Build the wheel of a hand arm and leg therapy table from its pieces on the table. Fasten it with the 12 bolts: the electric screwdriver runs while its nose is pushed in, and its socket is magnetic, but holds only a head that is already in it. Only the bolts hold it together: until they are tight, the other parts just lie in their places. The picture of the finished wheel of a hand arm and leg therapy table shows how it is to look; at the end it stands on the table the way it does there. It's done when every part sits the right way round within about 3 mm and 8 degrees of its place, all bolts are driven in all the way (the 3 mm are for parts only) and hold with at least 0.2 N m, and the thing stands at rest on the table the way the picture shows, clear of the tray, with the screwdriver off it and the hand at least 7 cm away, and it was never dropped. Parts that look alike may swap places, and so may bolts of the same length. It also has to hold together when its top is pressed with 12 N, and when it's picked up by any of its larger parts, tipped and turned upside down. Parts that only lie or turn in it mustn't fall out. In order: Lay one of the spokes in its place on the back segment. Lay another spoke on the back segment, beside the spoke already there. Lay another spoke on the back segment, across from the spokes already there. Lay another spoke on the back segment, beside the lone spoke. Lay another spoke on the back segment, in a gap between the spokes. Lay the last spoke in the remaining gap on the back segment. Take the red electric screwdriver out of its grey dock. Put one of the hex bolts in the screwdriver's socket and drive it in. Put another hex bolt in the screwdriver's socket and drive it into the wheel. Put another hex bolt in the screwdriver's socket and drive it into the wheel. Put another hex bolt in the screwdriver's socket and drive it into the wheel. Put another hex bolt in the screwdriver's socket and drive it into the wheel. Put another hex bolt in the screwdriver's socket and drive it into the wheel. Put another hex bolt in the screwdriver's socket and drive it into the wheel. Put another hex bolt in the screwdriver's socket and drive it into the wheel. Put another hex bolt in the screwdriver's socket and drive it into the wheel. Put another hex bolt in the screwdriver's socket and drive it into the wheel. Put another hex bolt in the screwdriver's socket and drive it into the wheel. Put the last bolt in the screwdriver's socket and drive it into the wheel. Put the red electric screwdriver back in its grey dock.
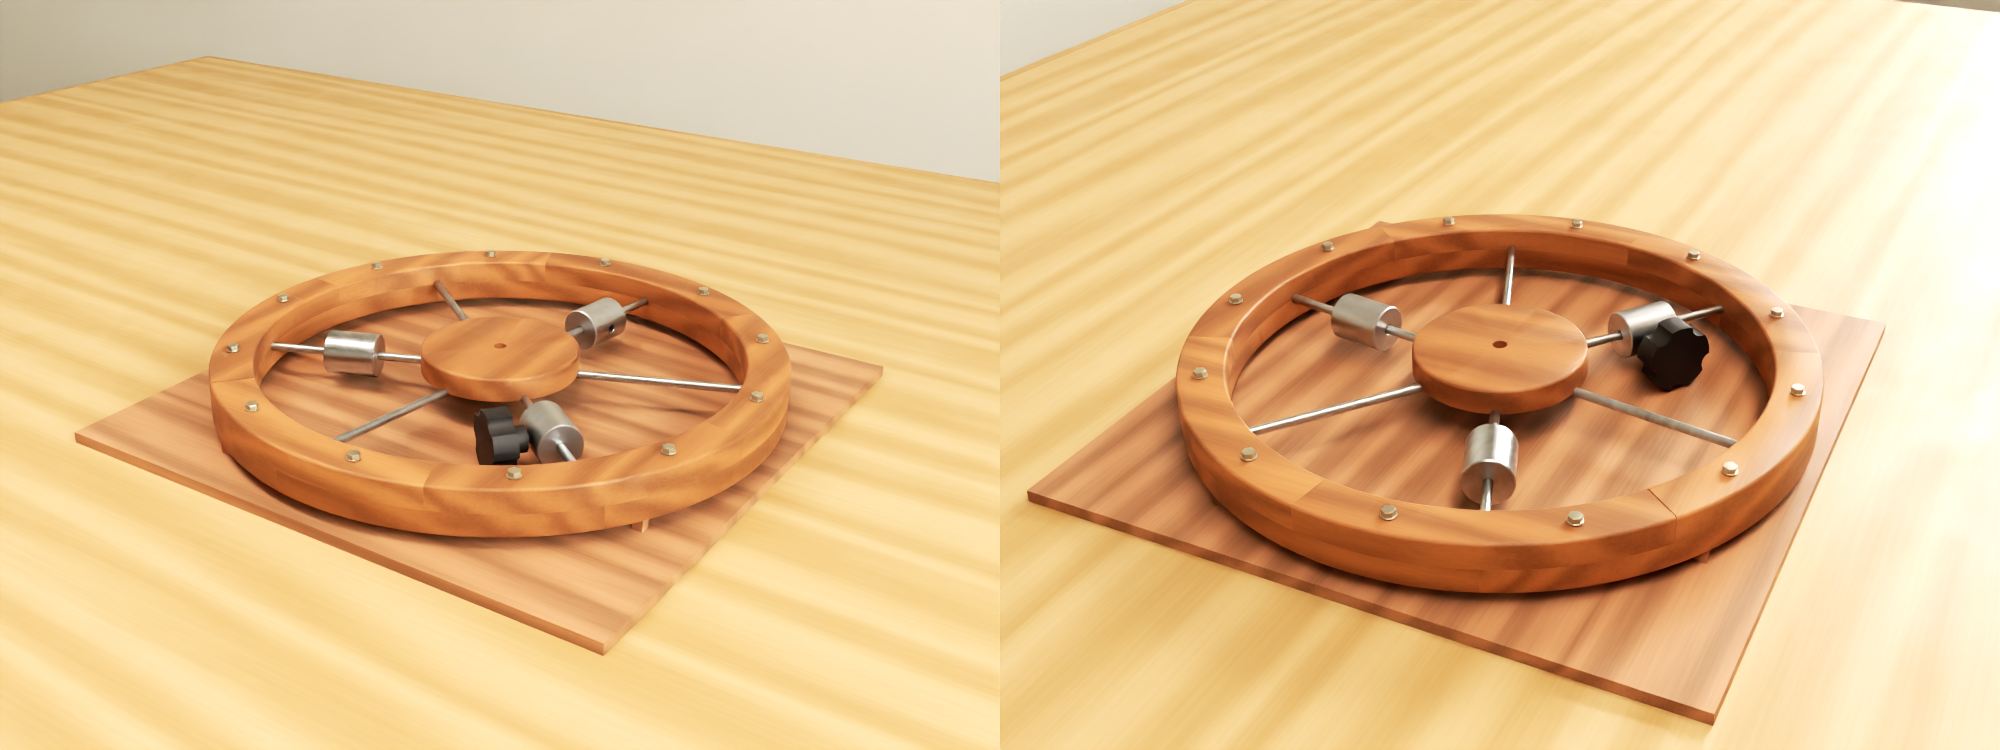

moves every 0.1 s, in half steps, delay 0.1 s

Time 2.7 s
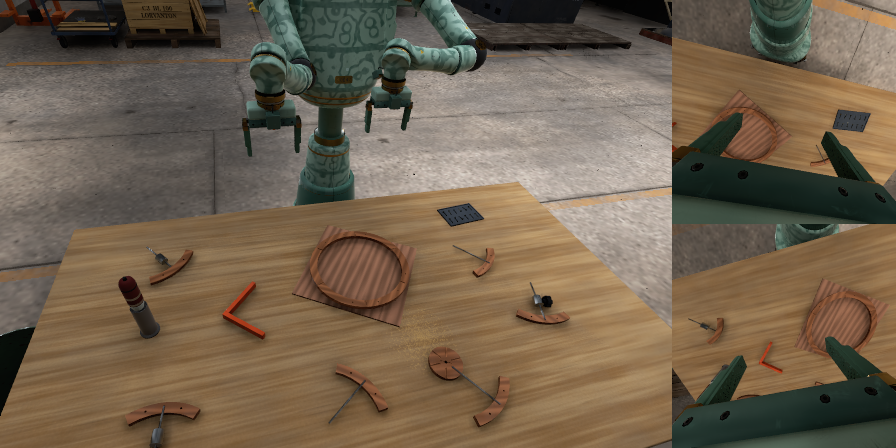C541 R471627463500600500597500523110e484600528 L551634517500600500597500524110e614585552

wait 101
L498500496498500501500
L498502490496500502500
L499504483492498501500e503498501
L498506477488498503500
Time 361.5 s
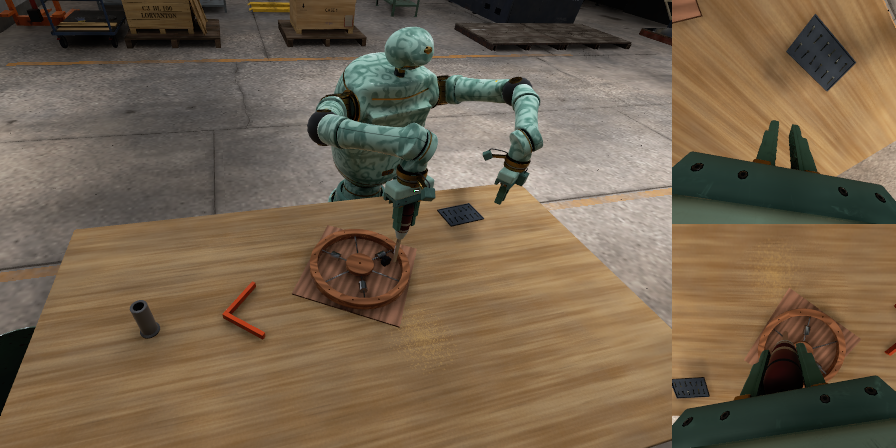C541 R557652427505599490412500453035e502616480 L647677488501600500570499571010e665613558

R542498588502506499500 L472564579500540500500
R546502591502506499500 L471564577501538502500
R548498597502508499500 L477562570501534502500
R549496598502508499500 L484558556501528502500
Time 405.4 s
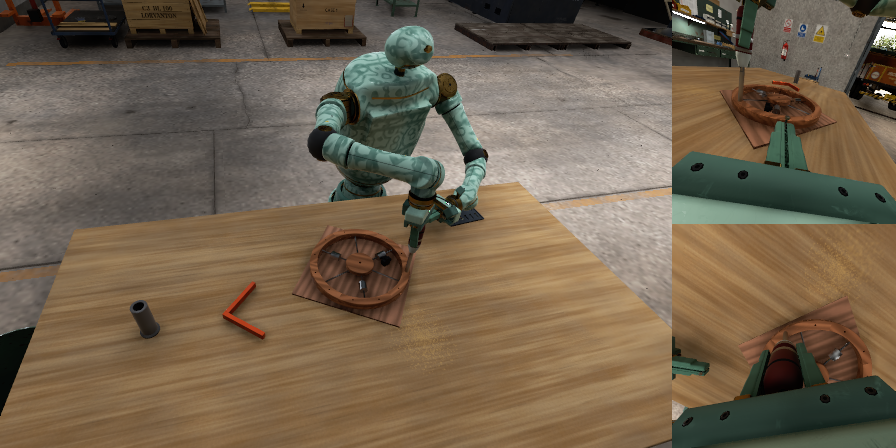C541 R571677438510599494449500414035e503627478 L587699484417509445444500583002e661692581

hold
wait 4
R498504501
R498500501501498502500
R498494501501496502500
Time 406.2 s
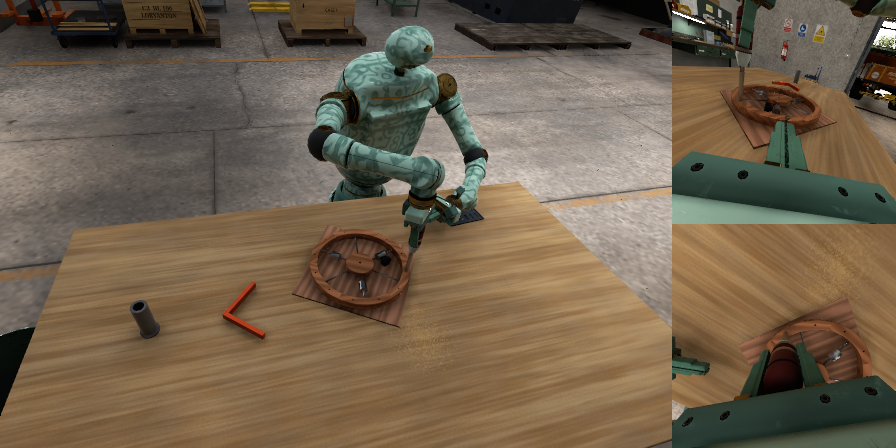C541 R571677438510599495450500413035e503626478 L587699484417509445444500583002e661692581

R498490501501496502500
R498486501
R499484503500498500500
R499490503
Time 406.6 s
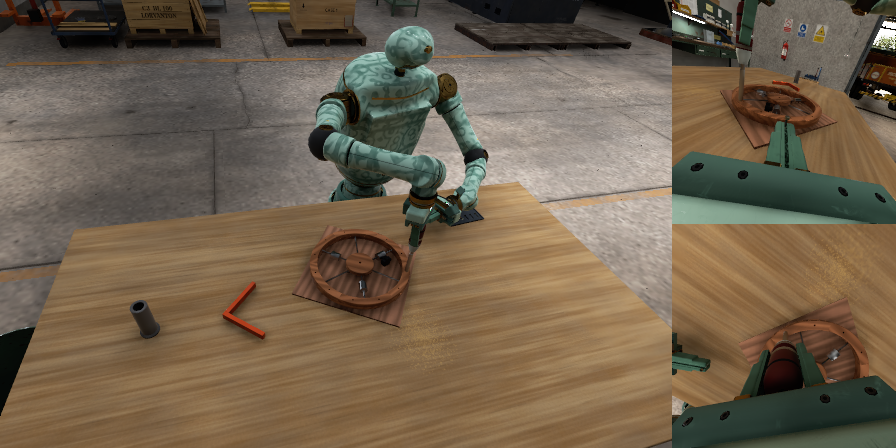C541 R571675438509599495452500412035e504626478 L587699484417509445445500583002e661692581

hold
hold
hold
hold
R499492503
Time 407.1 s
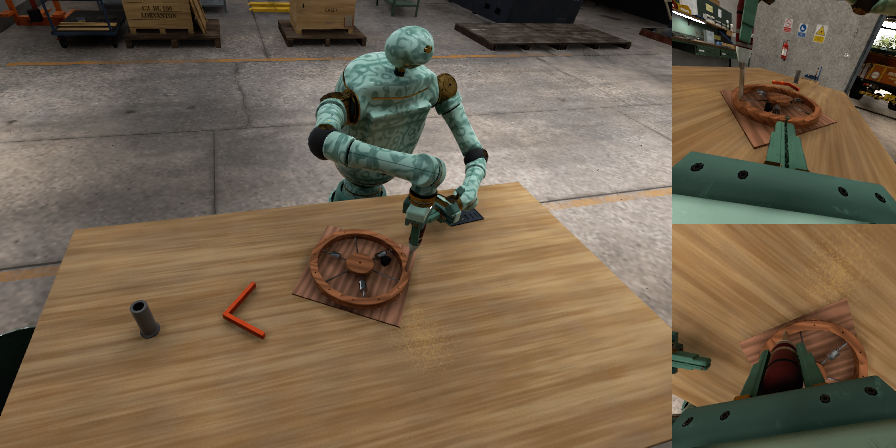C541 R571675438510599495452501412035e504625478 L587699484417509445444500583002e661692581

R500484504
R504474514498504501500
R510464526498510501500
R516458541500520500500
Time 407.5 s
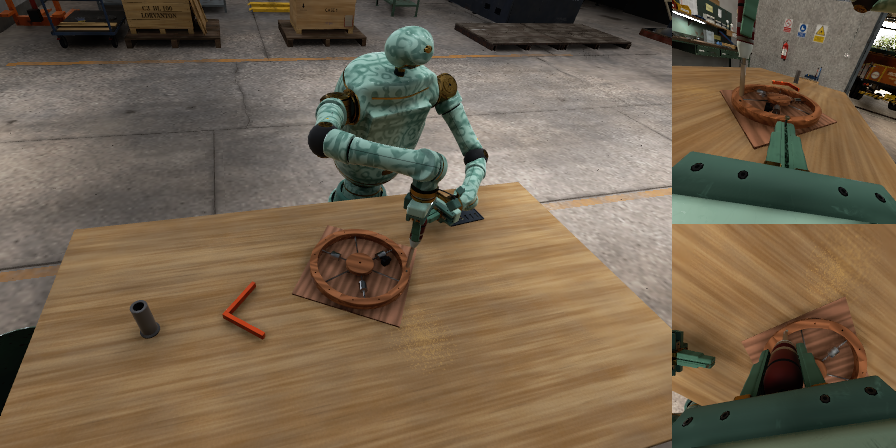C541 R572670440509599494449500414035e503623478 L587699484417509445445500583002e661692581

R522460558502530499500
R529462573500538500500
R533466582501542502500
R534466585501544502500
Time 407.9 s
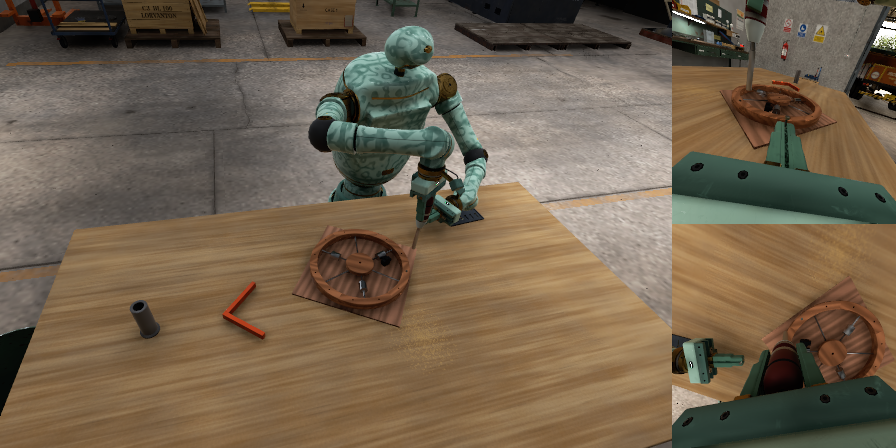C541 R578663455507599492428500431035e505619479 L587699484417509445445500583002e661692581

R534466584502546499500
R531468583502542499500
R526476581500536500500
R522488571500528500500
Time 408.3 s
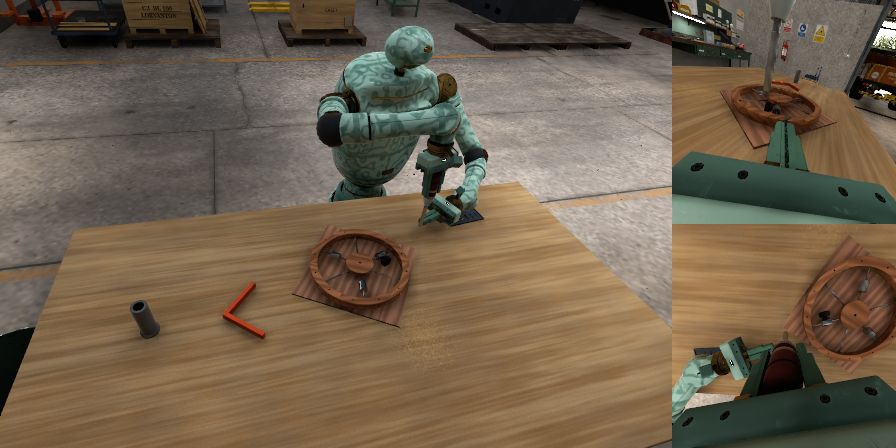C541 R584657473504599490410500457035e510615480 L587699484417509445445500583002e661692581

R518500558500518500500
R514510540502510499500
R510510526502504499500
R505506515
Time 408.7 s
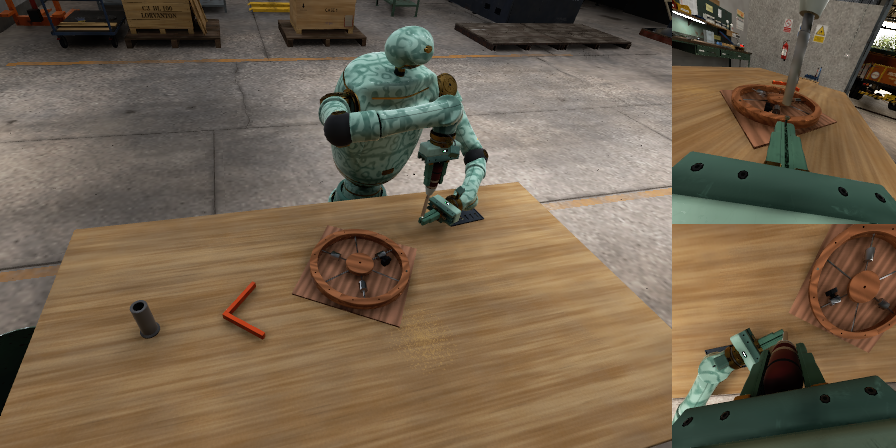C541 R587658482504599490406500465035e514616479 L587699484417509445445500583002e661692581

hold
hold
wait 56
R499500503
R501504502
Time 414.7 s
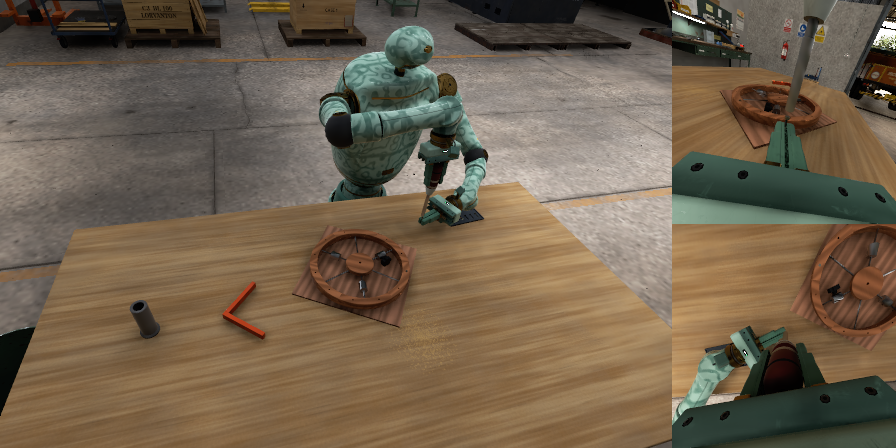C541 R588659483504599490406500465035e515617479 L587699484417509445444500583002e661692581

R501506502
R501506502
R499504503
R499502503
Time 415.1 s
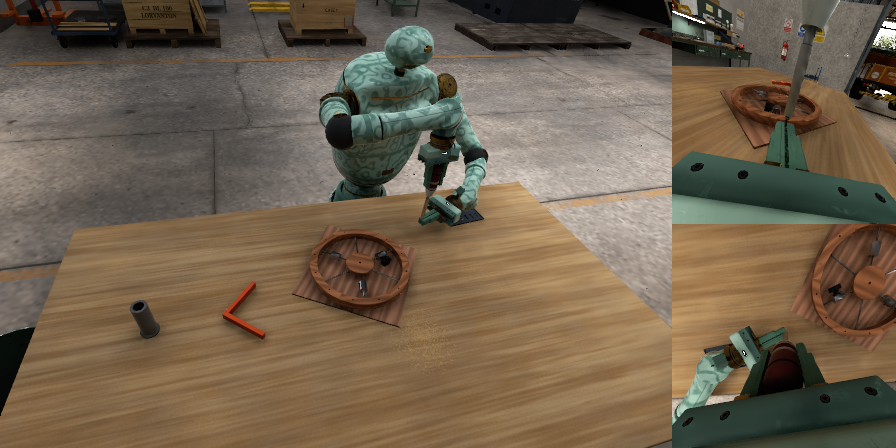C541 R588661483504599491406500465035e515618479 L587699484417509445444500583002e661692581

R499502503500492500500
R501500502500480500500
R501500502500474500500
R501498502500472500500
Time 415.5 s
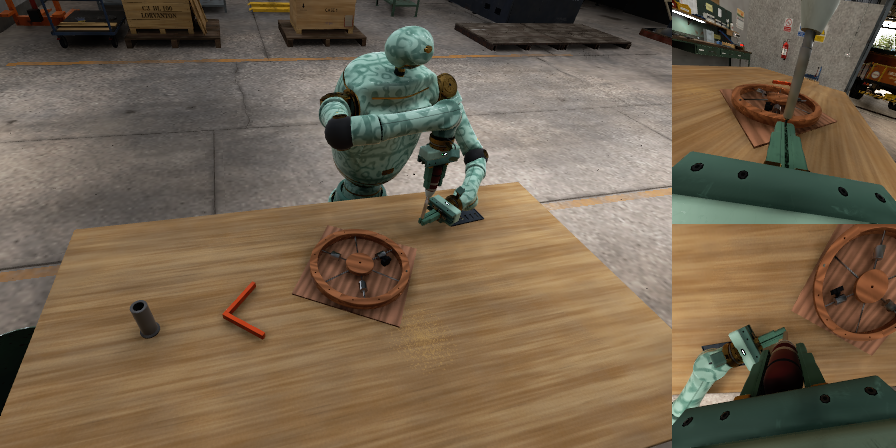C541 R588661483505599491410500456035e514618479 L587699484417509445444500583002e661692581

R502498504500472500500
R501498502500472500500
R498498501500472500500
R496498500500472500500 L498496501
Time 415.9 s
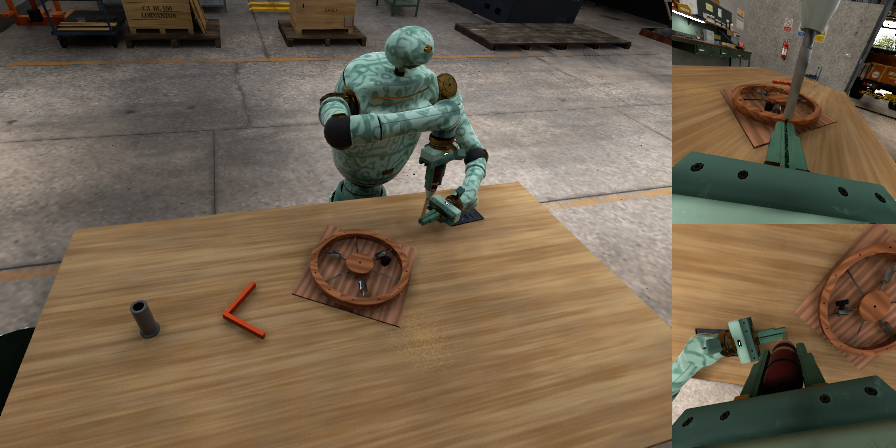C541 R588661483506599492420500440035e514617479 L587699484417509445444500583002e661692581

R496498500500472500500
R498498501500472500500
R501498502499472503500
R502498504499472503500
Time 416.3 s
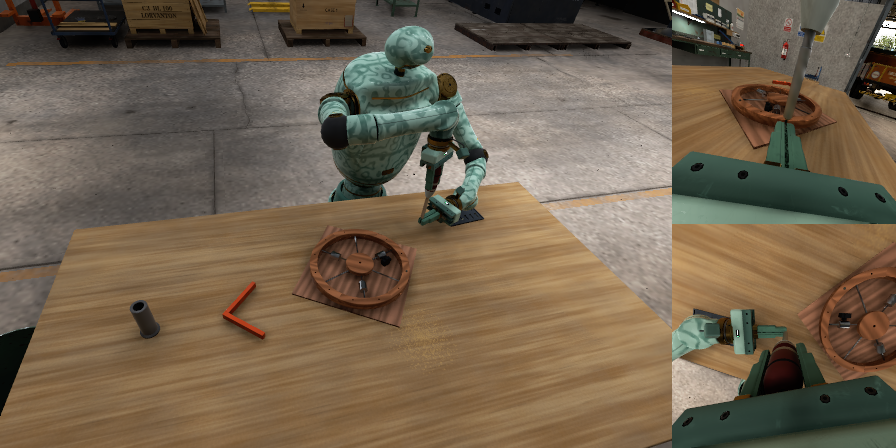C541 R588661483509599494436501423035e512617479 L587699484417509445445500583002e661692580

R502498504498472501500
R499498503500472500500
R498498501500472500500
R499498503500472500500
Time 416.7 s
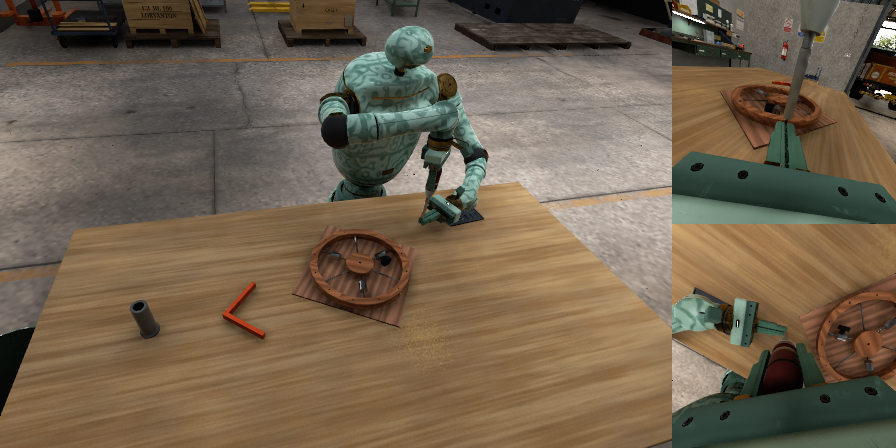C541 R588661483509599496454500411035e512617479 L587698484417509445445500583002e661692580

R501498502498472501500
R499498503500472500500
R499498503500472500500
R499498503500472500500
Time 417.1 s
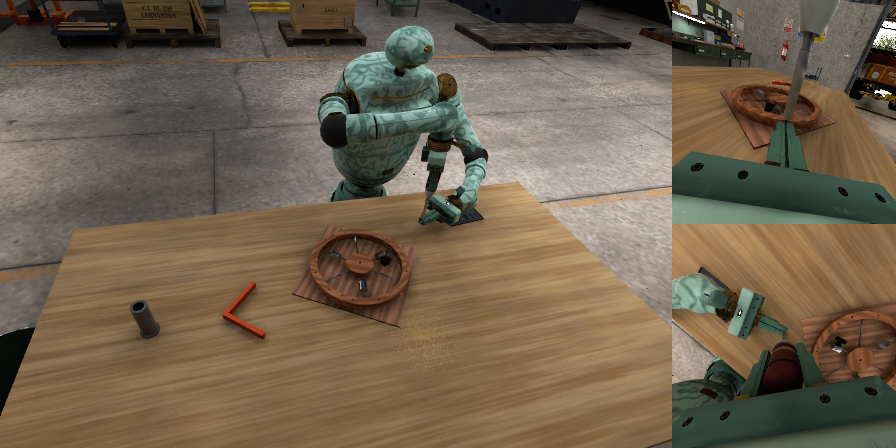C541 R588661484510599498475500403035e511617479 L587699484417509445444500583001e661692580

R501498502500472500500
R501498502500472500500
R499498503500472500500
R498500501500472500500
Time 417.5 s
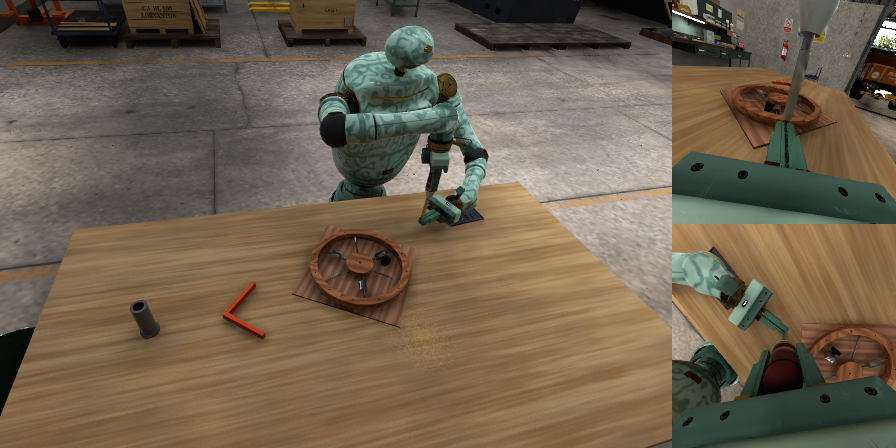C541 R589662484510599500496500400035e511616479 L587699484417509445444500583002e661692581

R498500501500474500500
R499498503498480501500
R499498503498488501500
hold
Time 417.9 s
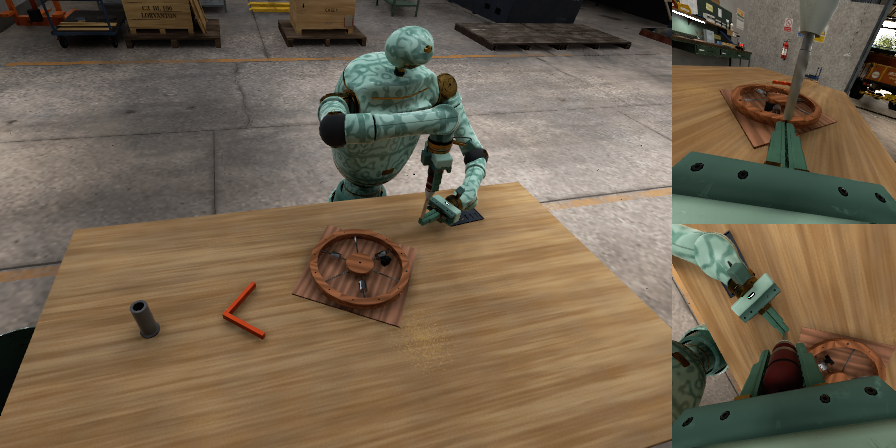C541 R588662484510599502513500401035e511616479 L587699484417509445444500583001e661692580

R500498500500498500500
hold
Re499492503
hold
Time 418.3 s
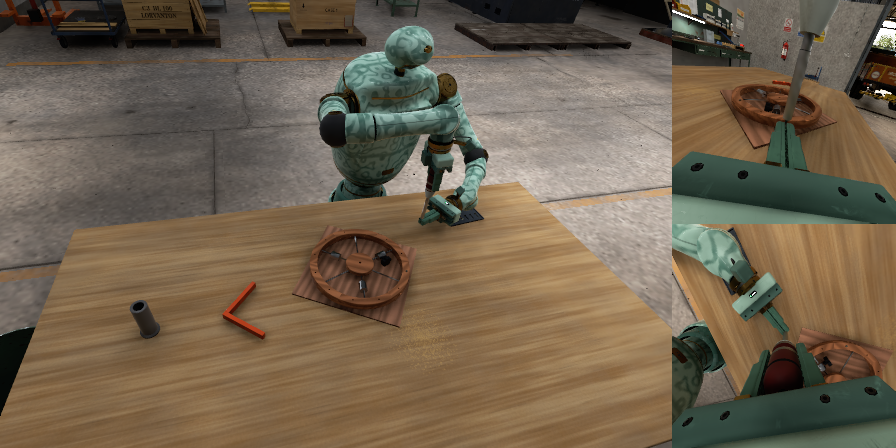C541 R589662484510599502515501401035e511616479 L587699484417509445444500583001e661692580

hold
hold
hold
hold
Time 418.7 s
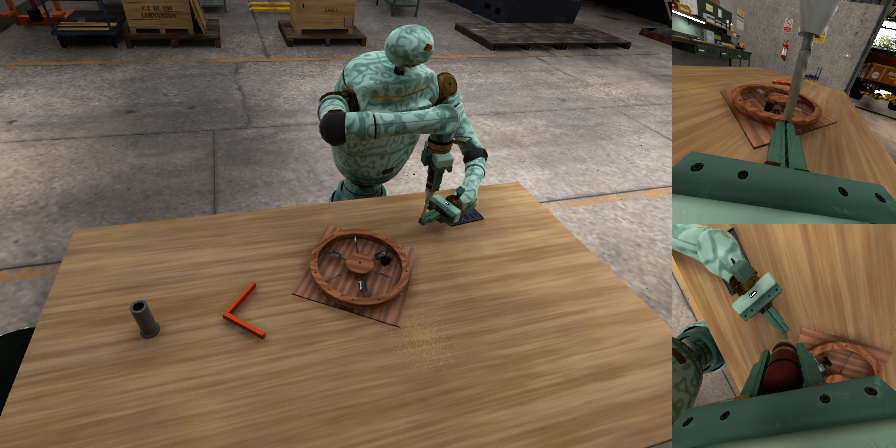C541 R589662484510599502515501401035e511615480 L587699484417509445444500583001e660691581

hold
hold
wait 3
L501500502500500500514
L500500500500500500509
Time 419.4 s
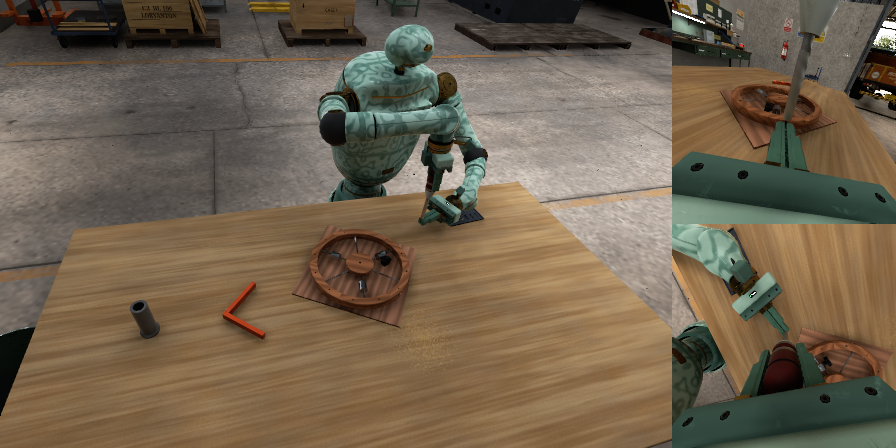C541 R589662484510599502515501401035e511615480 L587699484417509445444500583001e661691581

hold
L499498503
hold
R498496501 L504498505502500499500
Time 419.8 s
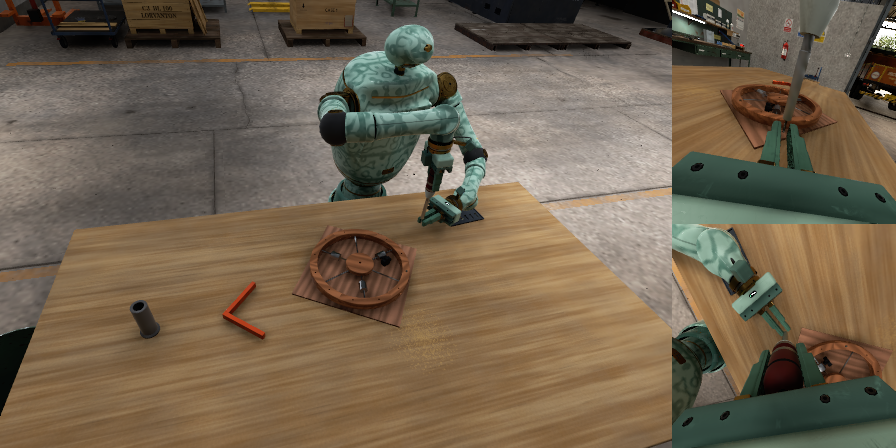C541 R589662484510599502515500401035e511615480 L587699484417509445444500583010e660691581

R496496500 L510498508504498498500
R491496484500504500500 L522500514514498496500
R485496467500506500500 L531504521526496495500
R474500444500512500500 L538506525540492491500
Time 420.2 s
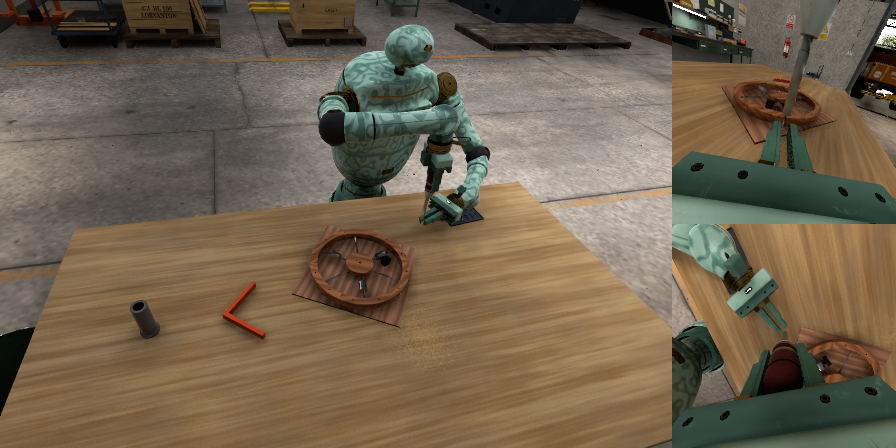C541 R587662481510599502513500401035e509615480 L591699486418515445443495582010e667686582

R463504424500520500500 L542506529550490488500
R458506412499528498500 L545510530555486486500
R459508409497532499500 L545514532559482484500
R461508410498534501500 L545514530559480484500
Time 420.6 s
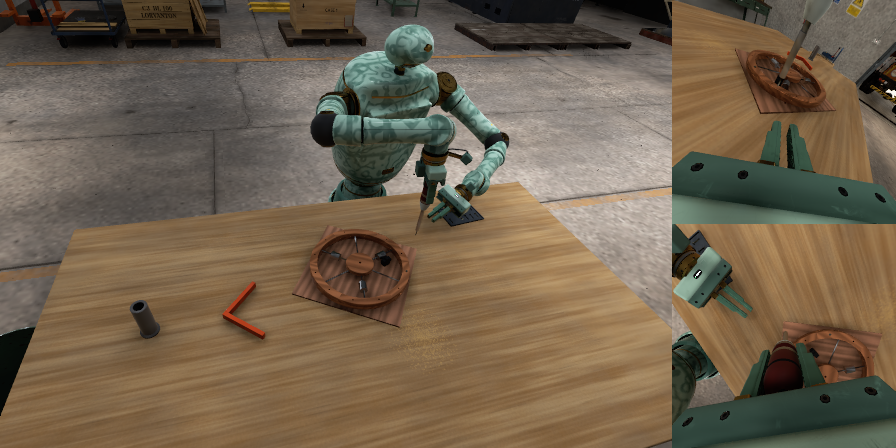C541 R580663464511599500496501400035e503617480 L600701492426542448435471570010e681666580

R459506409498536501500 L545512530556478483500
R460504413498536501500 L543510531553474480500
R464500415498536501500 L543508531552470479500
R466500415498534501500 L545508532552468479500
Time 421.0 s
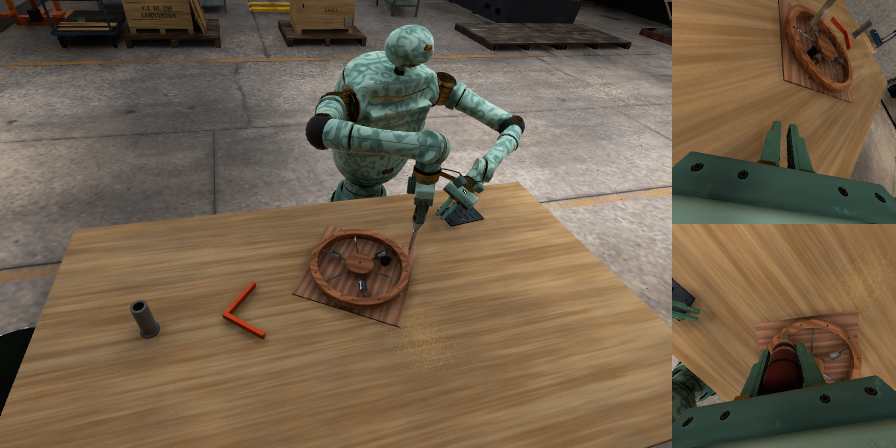C541 R571665444510599498470501405035e502619479 L609704499442569458420457541010e685650578

R464506415498530501500 L548508533549466478500
R467512427498524501500 L548506533546464475500
R473516440497516499500 L546506534543462474500
R481514458497508499500 L549504535540460471500
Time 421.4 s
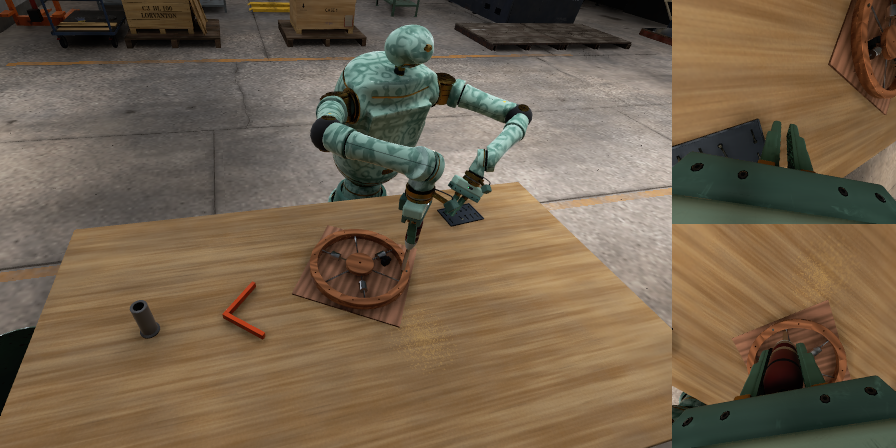C541 R564667427509600495451500413035e506621479 L620706506464590473407464503010e684639575

R489510476 L551504534537460470500
R496502491 L546506534534460469500
R500498500500500500500 L539512533529464472500
L529520526522472477500
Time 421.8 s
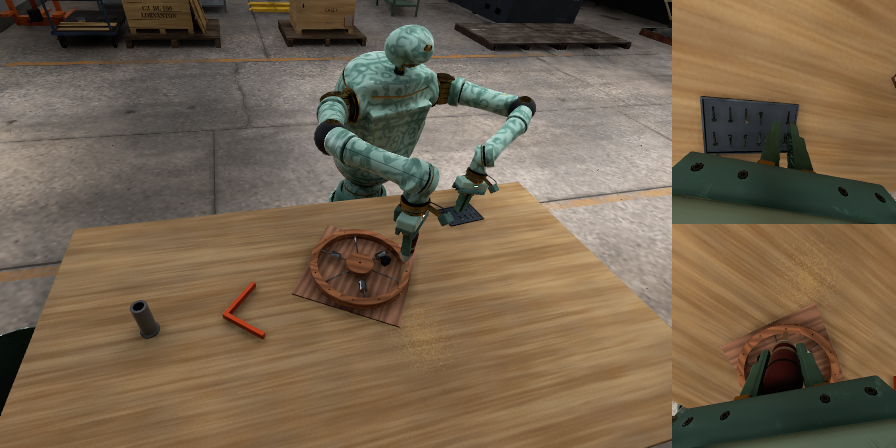C541 R562670422509599495449500414035e508622478 L631708513490599491406488468010e681632570

L519530518515482484500
L509530509509490491500
L502524504
L497516503
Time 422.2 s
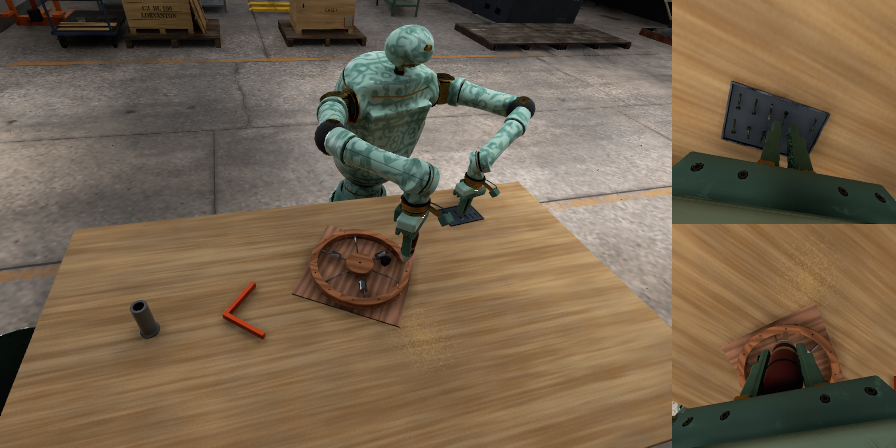C541 R562670422509599495449500414035e508622478 L635713515500600500410500456010e679633567

hold
hold
hold
hold
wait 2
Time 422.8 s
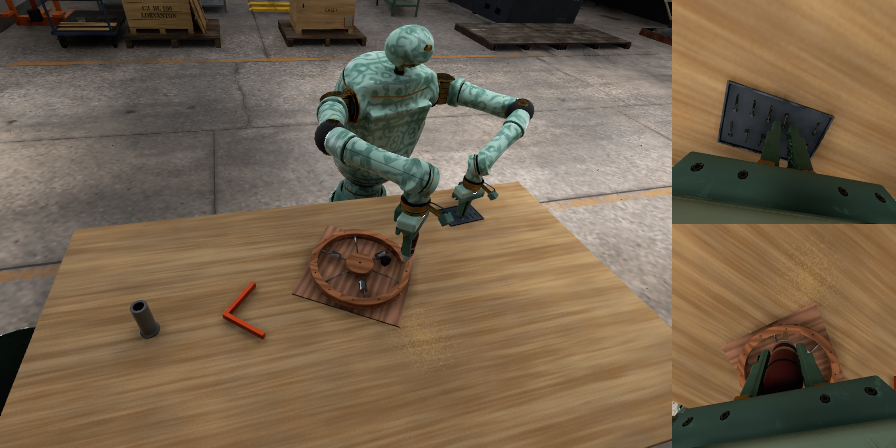C541 R562670422509599495449500414035e508622478 L634715516500600500410500456010e679634567

hold
hold
hold
hold
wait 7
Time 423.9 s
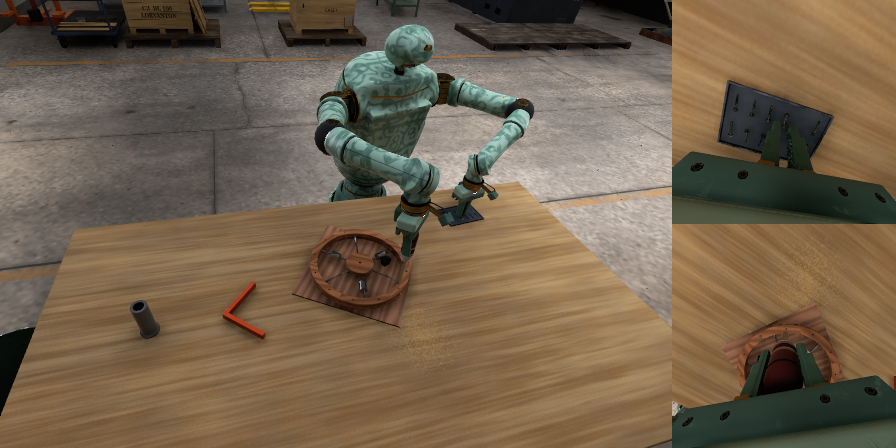C541 R562670422509599495449500414035e508622478 L634715516500600500410500456010e679634567

hold
hold
hold
hold
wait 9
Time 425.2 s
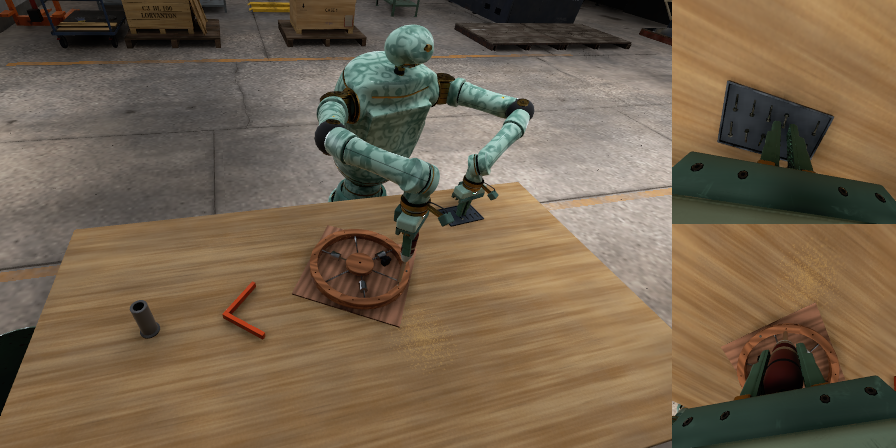C541 R562670422509599495449500414035e508622478 L634715516500600500410500456010e679634567

hold
hold
hold
hold
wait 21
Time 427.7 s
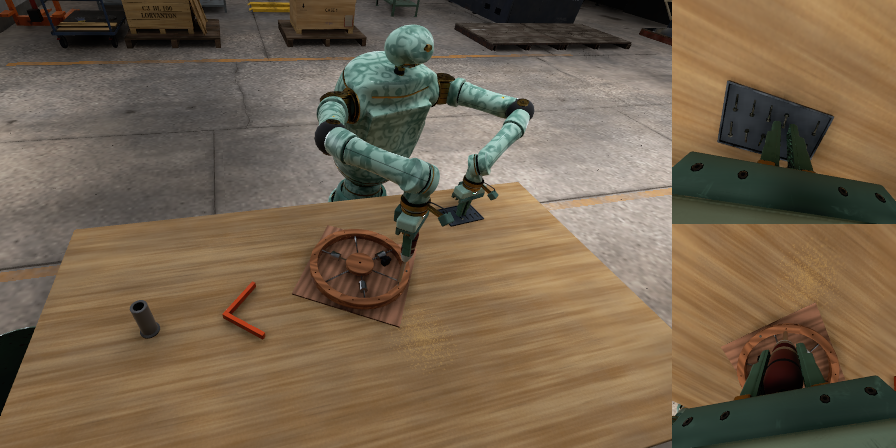C541 R562670422509599495449500414035e508622478 L634715516500600500410500456010e679634567

hold
hold
hold
hold
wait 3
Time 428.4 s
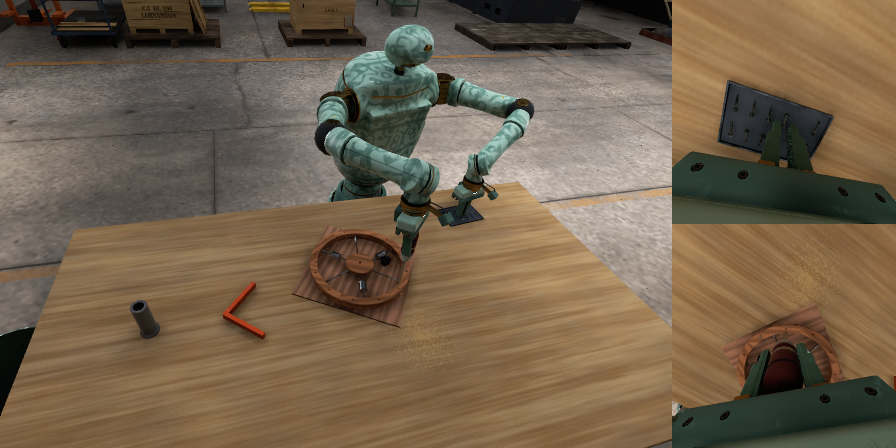C541 R562670422509599495449500414035e508622478 L634715516500600500410500456010e679634567

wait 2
R501496497
R504498494
R505502496
R504502498
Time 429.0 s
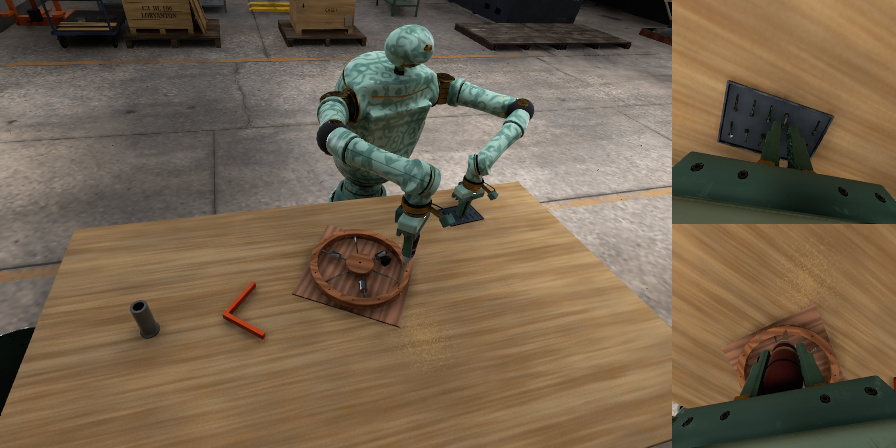C541 R563670421509599495449500414035e509622478 L634715516500600500410500456010e679634567

R501502502
R501500502
R498500501
R496498502
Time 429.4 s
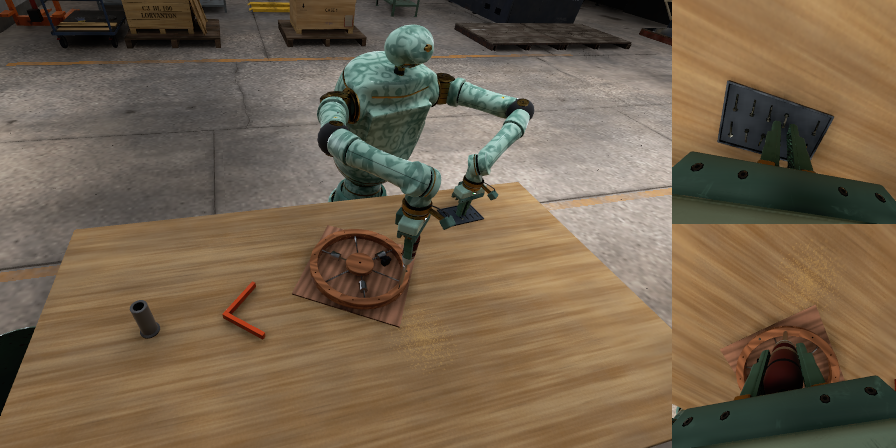C541 R563671421509599495449500414035e510623478 L634715516500600500410500456010e679634567

R497498503
hold
R499500503
R498502501
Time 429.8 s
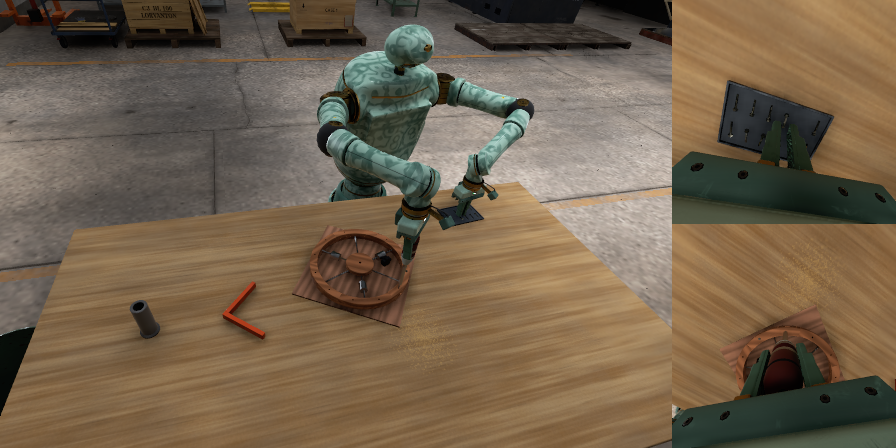C541 R563672421509599495449500414035e510623478 L634715516500600500410500456010e679634567

hold
R498498501
hold
hold
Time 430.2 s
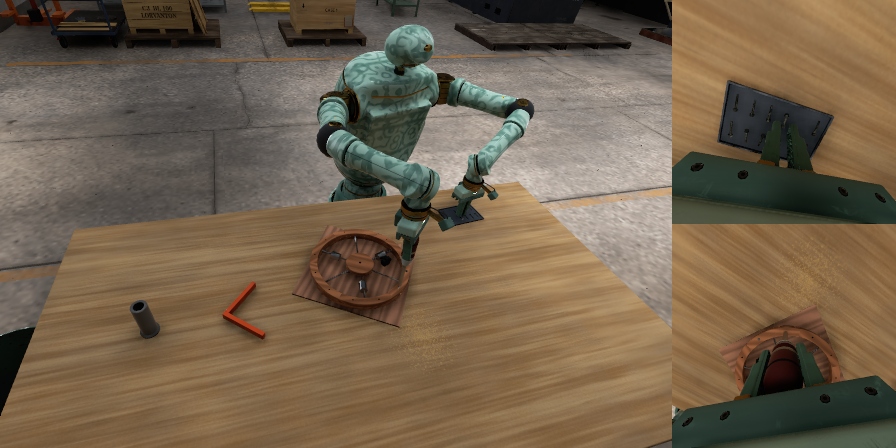C541 R563673421509599495449500414035e509623478 L634715516500600500410500456010e679634567

hold
hold
hold
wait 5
R501498502 L499500503
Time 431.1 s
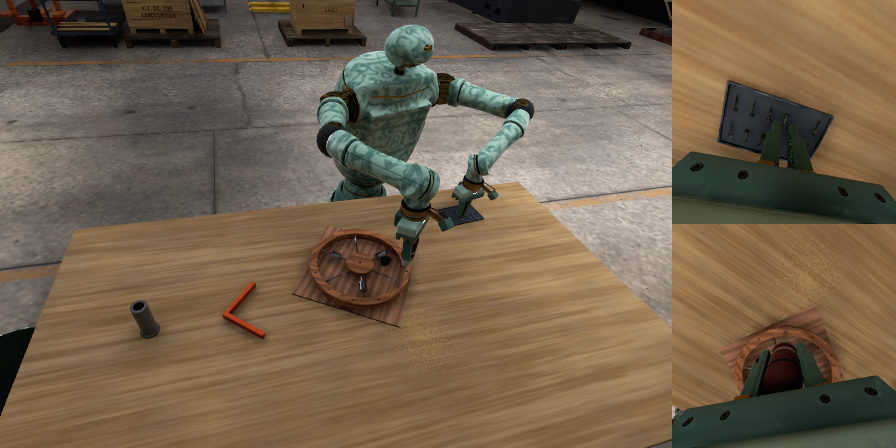C541 R563673421509599495449500414035e509623478 L634715516500600500410500456010e679634567

R501504502 L499504503
R501508502 L500508500
R499510503 L502508499
R499510503 L500508500
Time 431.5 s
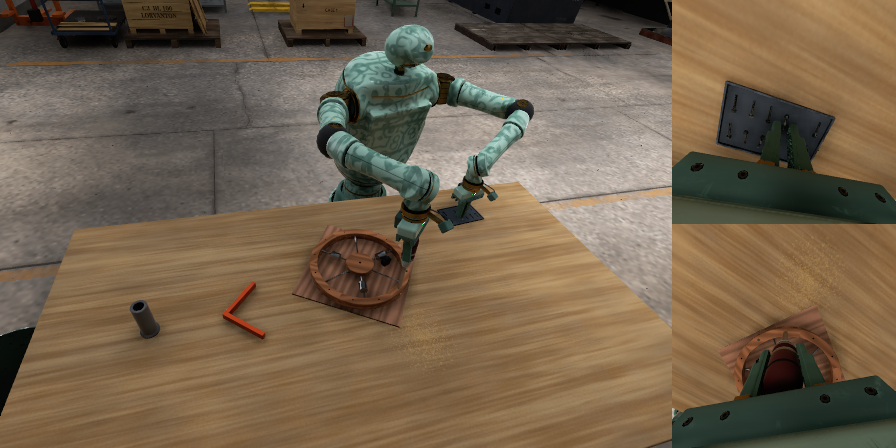C541 R563675421509599495449500414035e509624478 L635717516500600500410500456010e678635566

R499506503 L498508501
R503508501501500502500 L498506501
R504508500502500504500 L500504500500500500490
R505506502 L500502500
